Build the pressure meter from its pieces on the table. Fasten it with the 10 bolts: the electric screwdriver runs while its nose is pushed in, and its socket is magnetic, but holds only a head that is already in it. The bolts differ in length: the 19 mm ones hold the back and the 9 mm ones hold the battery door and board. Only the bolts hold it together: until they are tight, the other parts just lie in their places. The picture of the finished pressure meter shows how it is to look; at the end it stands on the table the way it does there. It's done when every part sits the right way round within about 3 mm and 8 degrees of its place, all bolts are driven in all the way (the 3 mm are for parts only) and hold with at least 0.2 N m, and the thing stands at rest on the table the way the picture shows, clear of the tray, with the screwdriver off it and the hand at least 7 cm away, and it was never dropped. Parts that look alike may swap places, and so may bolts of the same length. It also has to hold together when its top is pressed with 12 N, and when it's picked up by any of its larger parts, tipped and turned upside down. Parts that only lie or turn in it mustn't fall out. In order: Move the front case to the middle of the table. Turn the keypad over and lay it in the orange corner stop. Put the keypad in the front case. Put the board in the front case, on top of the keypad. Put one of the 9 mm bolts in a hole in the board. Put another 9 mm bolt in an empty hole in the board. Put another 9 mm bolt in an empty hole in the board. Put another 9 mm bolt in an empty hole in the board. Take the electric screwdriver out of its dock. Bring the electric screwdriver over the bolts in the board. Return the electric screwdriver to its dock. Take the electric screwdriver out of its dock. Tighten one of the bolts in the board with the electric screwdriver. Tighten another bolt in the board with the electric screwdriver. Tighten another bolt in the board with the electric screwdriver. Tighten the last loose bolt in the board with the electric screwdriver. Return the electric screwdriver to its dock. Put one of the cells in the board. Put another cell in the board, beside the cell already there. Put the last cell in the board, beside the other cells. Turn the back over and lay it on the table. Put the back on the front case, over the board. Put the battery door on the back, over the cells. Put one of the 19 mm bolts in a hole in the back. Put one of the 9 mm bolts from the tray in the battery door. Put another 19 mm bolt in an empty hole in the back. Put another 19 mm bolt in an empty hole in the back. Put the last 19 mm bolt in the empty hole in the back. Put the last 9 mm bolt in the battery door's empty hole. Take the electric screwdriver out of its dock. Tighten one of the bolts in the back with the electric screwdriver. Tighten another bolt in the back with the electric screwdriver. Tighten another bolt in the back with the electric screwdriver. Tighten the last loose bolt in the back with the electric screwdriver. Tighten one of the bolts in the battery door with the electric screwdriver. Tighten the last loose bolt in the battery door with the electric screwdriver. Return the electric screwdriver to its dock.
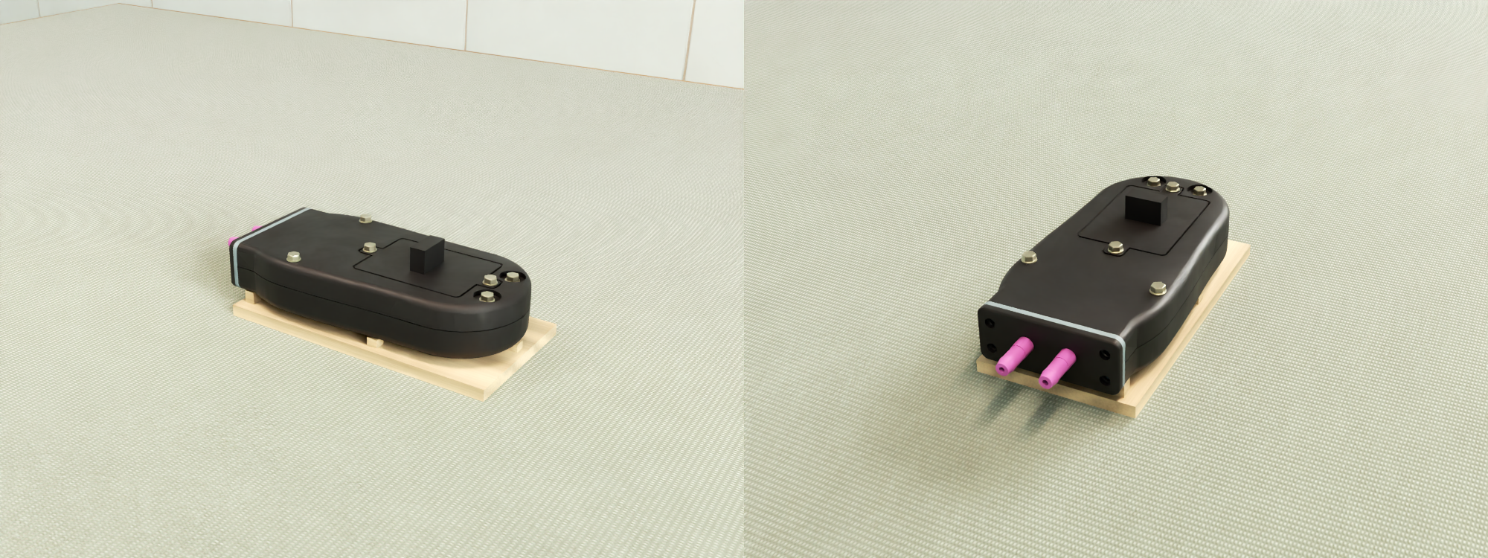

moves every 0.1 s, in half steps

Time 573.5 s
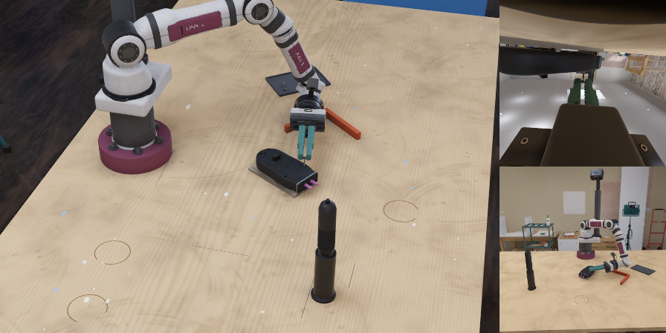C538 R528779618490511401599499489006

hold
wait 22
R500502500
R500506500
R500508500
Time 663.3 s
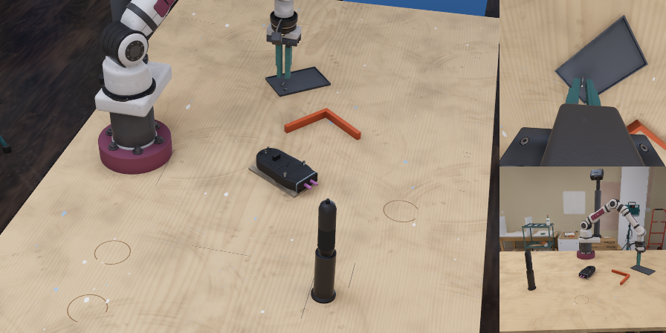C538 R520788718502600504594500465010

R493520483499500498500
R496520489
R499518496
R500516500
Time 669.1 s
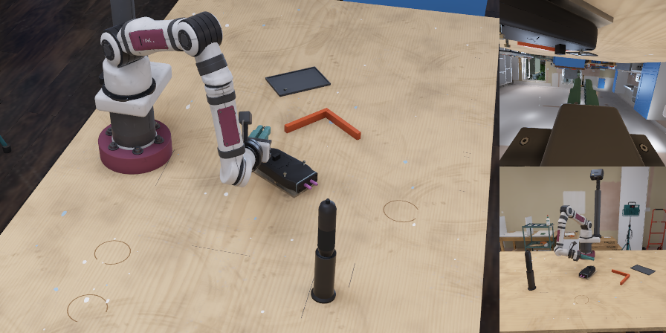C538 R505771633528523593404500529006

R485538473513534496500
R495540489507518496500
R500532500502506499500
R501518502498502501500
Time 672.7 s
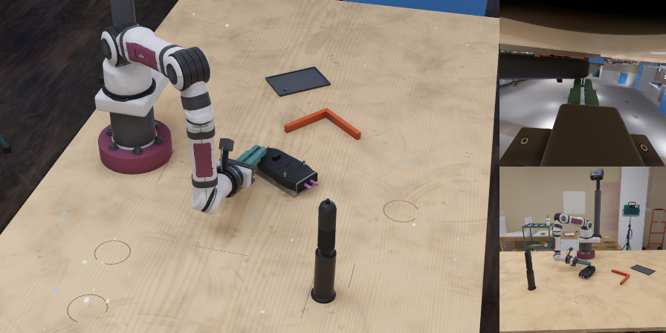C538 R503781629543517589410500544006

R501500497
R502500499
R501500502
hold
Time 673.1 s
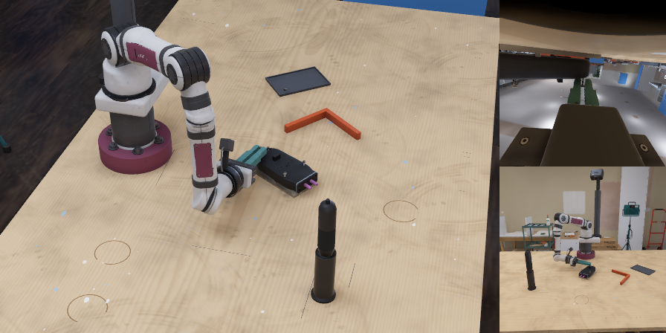C538 R503781629543517589410500544006

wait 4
R500502500
hold
R500504500
R500502500
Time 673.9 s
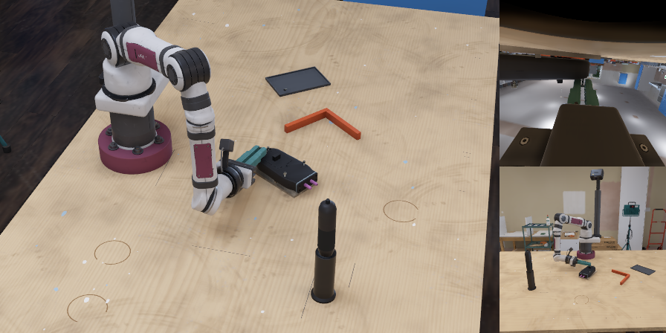C538 R503782629543517589410500544006

hold
hold
hold
hold
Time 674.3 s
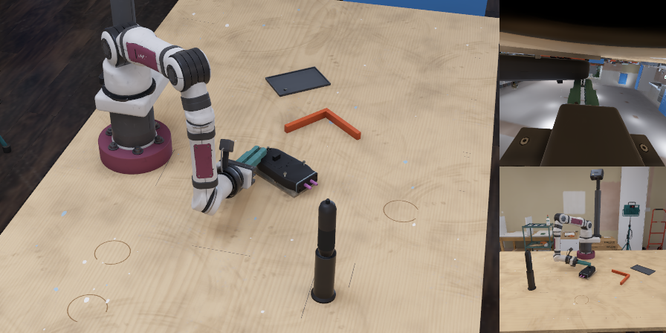C538 R503782629543517589410500544006

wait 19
R500502500
hold
hold
R500500500500500500514
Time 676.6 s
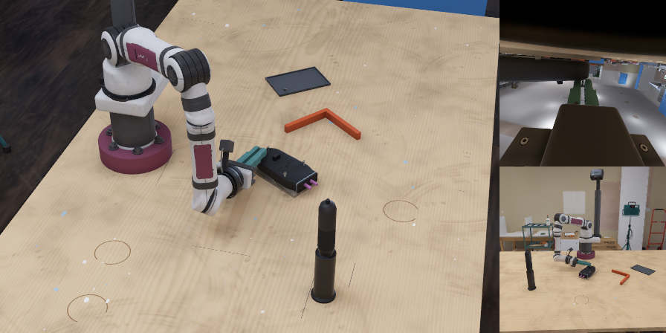C538 R503782629543517589410500544006

R500500500502500499507
hold
hold
hold
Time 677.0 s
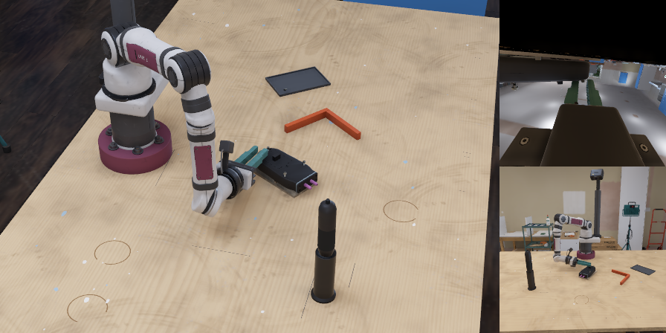C538 R503782629544516589410500544013

R499498496
R498494494
R495484491
R495480489
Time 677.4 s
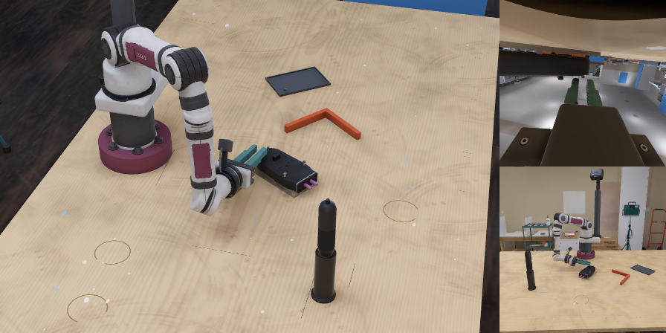C538 R503780628544516589410499544013

hold
R499496498
hold
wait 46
R500500500497500499497
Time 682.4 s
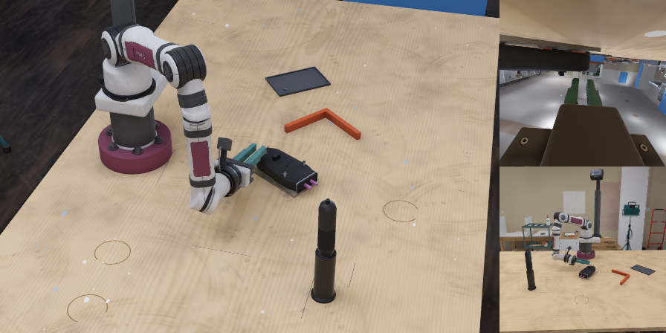C538 R502779627544516589410500544013

R506490506496494495507
R515478516494484487500
R530474537487470479500
R541478558483460472500
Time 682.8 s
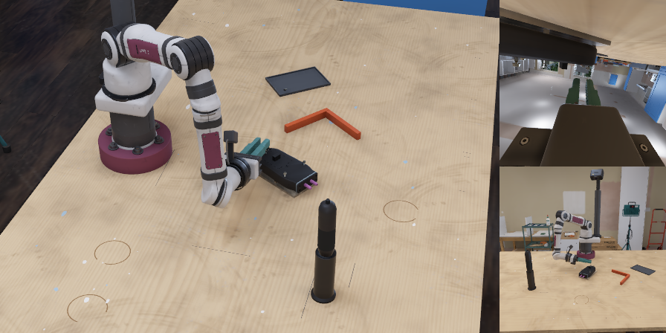C538 R506775631534518592406510533010

R542482569481454466500
R538488568482454464500
R534492563481454464500
R530496558481454464500
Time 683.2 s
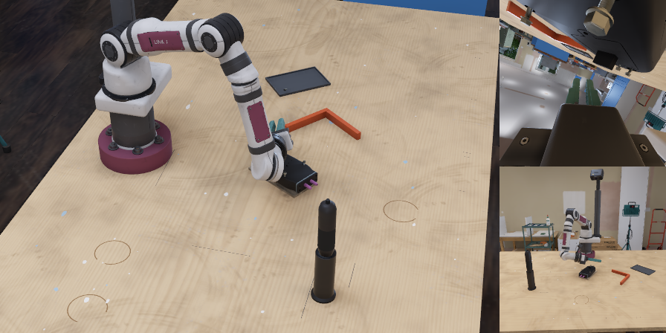C538 R514773645507526596406535497010

R525500555481454464500
R521504554481454464500
R517506555481454464500
R515506554481454466500
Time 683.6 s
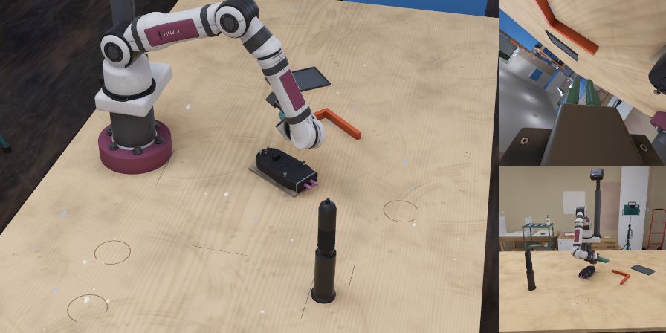C538 R518773656483541590425554461010

R512506553481454464500
R512506551481454464500
R512506551481454464500
R512508551479454467500
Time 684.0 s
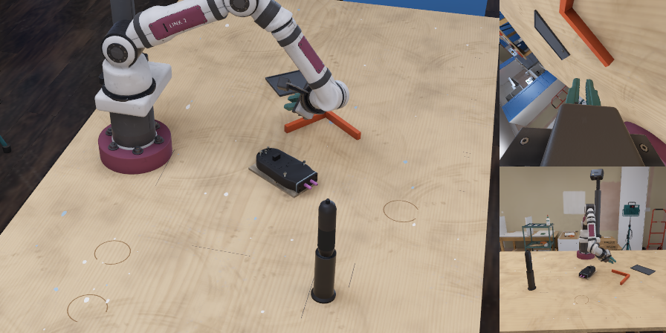C538 R521775667467559574459562433010

R509508550479454467500
R507508550481454464500
R508510552481454464500
R508512552481454464500
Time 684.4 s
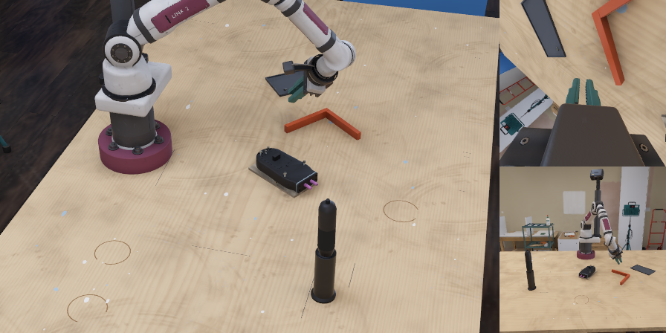C538 R523777678462577551501555417010

R508512554481454464500
R505512555481454464500
R501512558481454464500
R496514562481454466500
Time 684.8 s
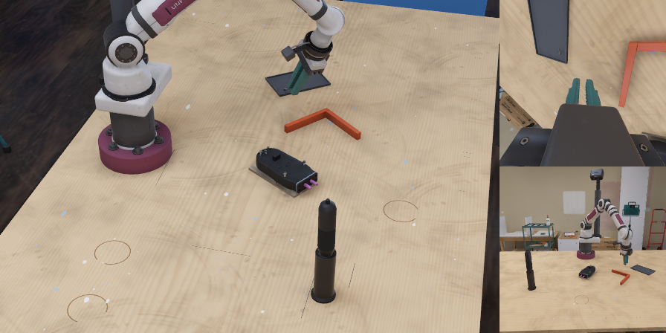C538 R524779689471592527542537417010

R496516568481454466500
R497516572481454466500
R497516572482458468500
R494516569485462471500
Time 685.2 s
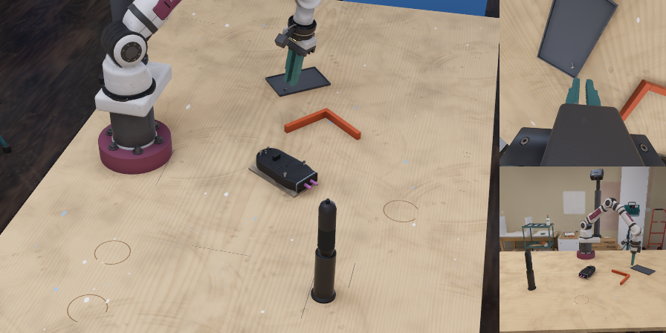C538 R523783704489599506573512433010

R490520549489472478500
R489528524493482485500
R492522509498490492500
hold
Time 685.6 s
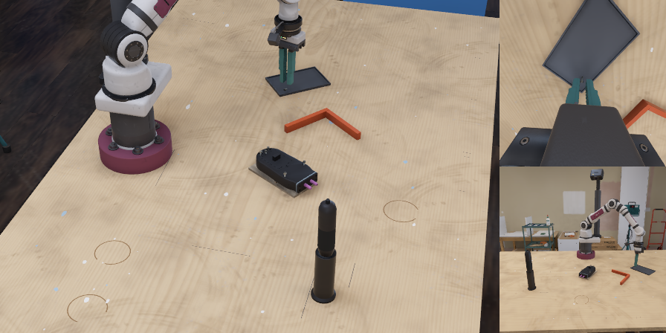C538 R521788711500600499584499445010

hold
hold
hold
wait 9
R499502498
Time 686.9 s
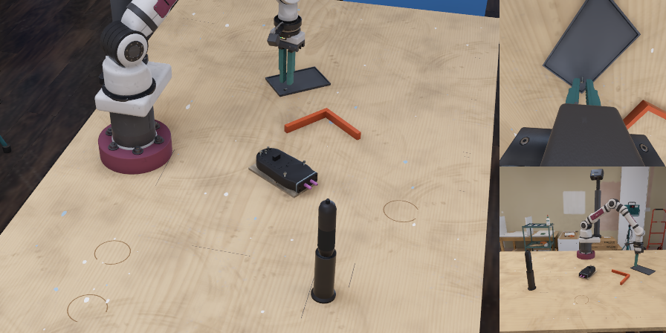C538 R521788711500600499584500445010

R495508491500502500500
R489514485
R490516488
R496516495
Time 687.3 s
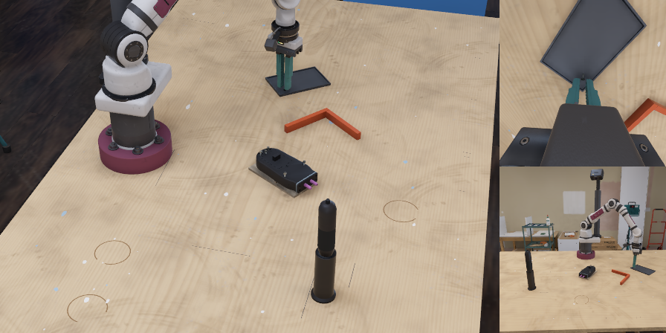C538 R520790709500600499583500445010

R500514500
R500510500
R500506500
R500502500500500500497
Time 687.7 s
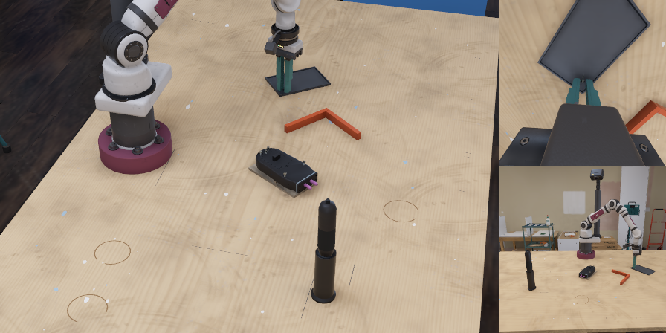C538 R520792709500600499583500445010

hold
R500502500
hold
R500502500
R501502504
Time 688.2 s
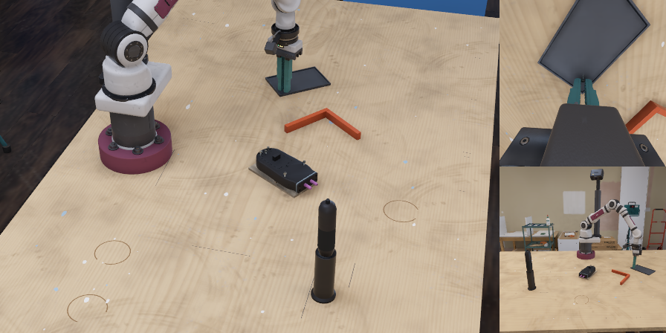C538 R520792709500600499583499445006

R502502508
R504502511
R502502512
hold
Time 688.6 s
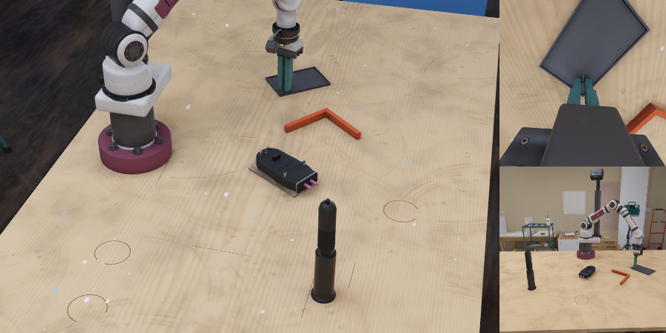C538 R520792711500600499583499445007

R501502502500500500503
hold
hold
R499502498
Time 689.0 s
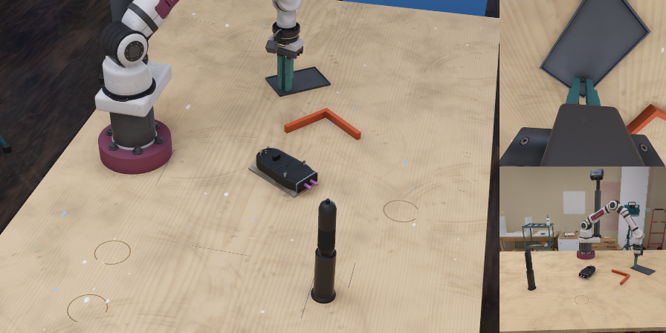C538 R520792711500600499583499445009

R497504497
hold
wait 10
R500500500500500500491
hold
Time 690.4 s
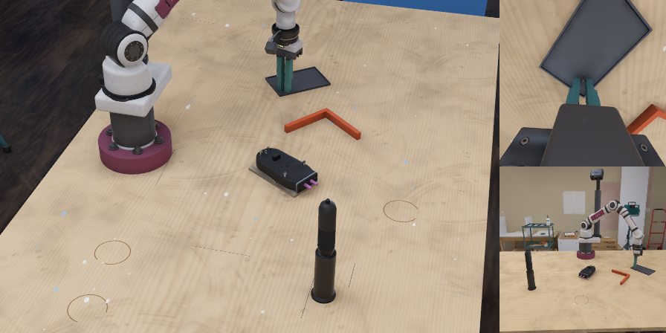C538 R520793710500600499583499445009

hold
hold
hold
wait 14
R499484496498500501500
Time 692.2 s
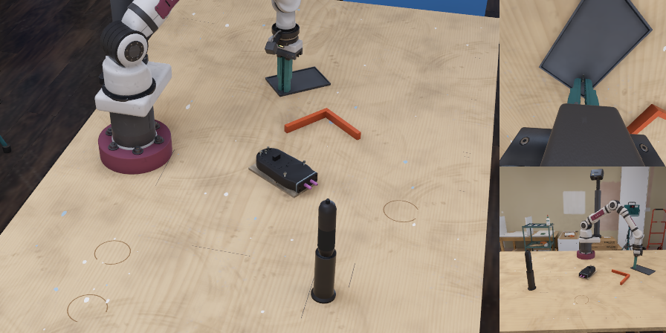C538 R520793710500600499583499445006

R497462490495500504500
R499454463486498509500
R501460422477498513500
R498468392466498519500
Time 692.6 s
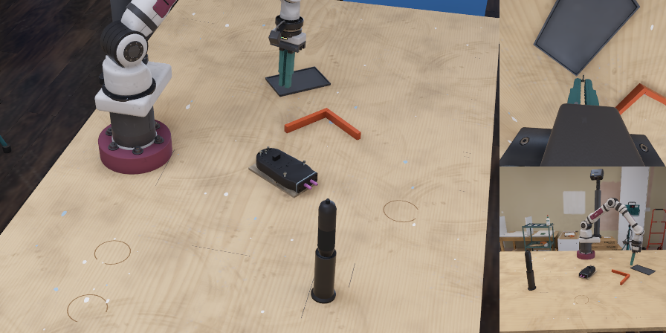C538 R520784700494599488584499446006

R494470378459498523500
R492472373455496524500
R495474368452496527500
R497476369448496529500
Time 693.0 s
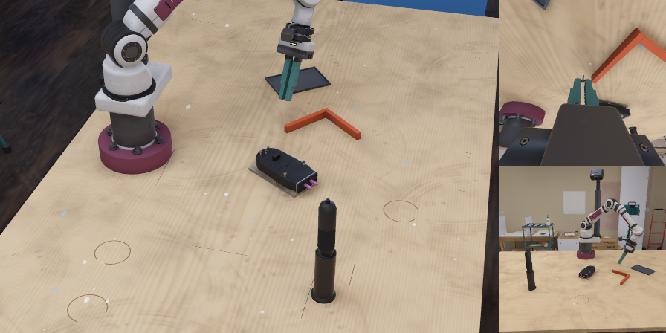C538 R519778673477588459586498448006

R500480370446496529500
R498480373448494529500
R497478375448494529500
R496478378449494526500
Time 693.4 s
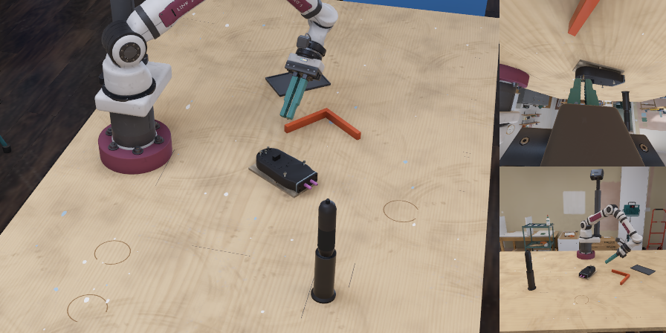C538 R519774648463562431588498452006

R494482378451496526500
R495488382455496524500
R495494389461496523500
R496506407468496518500
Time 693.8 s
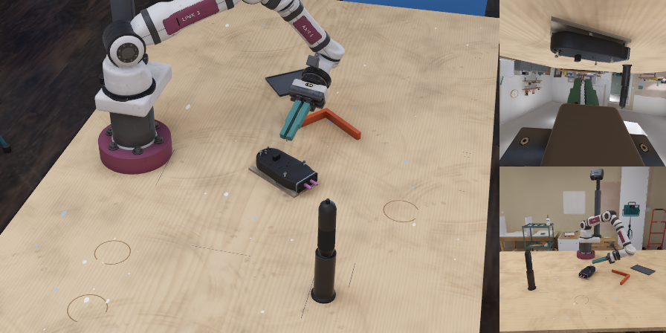C538 R518771624457534416589499454006

R500522431475496514500
R502534458484496509500
R502540480491496505500
R503530495
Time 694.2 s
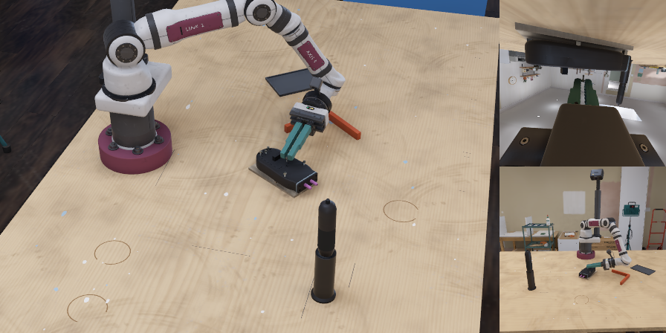C538 R518778617457522413590499456006

R502514499
R500504500
hold
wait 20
R501504502
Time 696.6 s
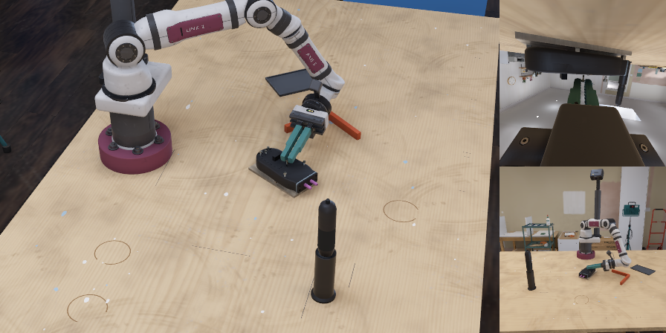C538 R518779617457522412590499456006

R501508502500502500500
R501508502
R500506500
hold
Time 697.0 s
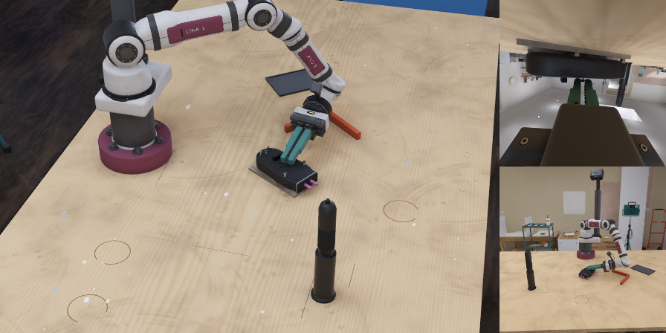C538 R518781617456522413589499455006

hold
hold
hold
hold
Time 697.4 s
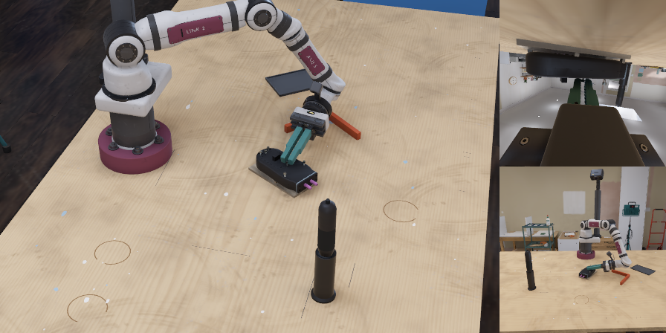C538 R518781617456522413589499455006

R498500501
hold
R499500498
hold
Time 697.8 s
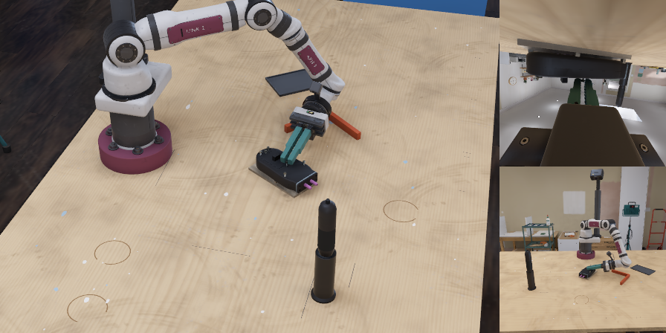C538 R518781617456522413589499455006

R502500499
hold
R501502502
hold
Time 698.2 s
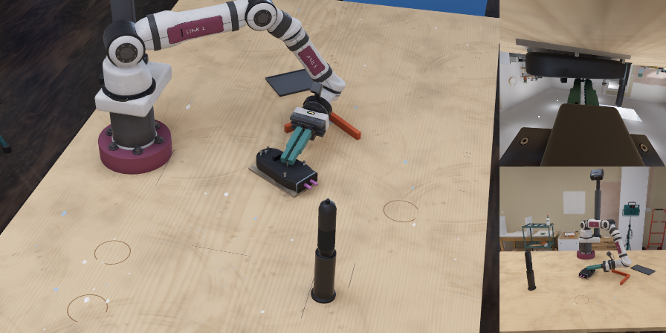C538 R518781617456522413589499455006

R500504500
hold
hold
hold
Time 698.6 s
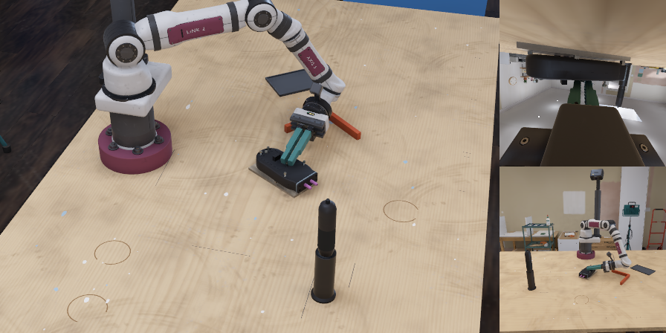C538 R518781617456522413589499455006

hold
hold
hold
hold
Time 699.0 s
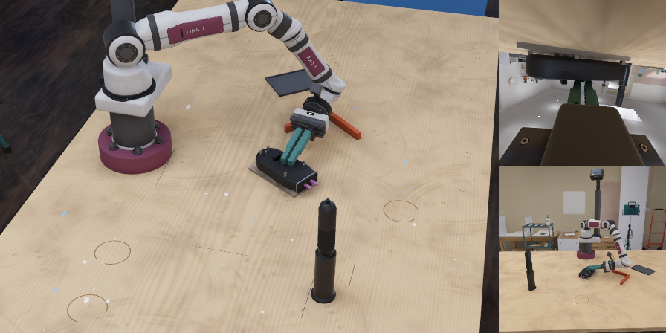C538 R518781617456522413589499455006

hold
hold
hold
hold
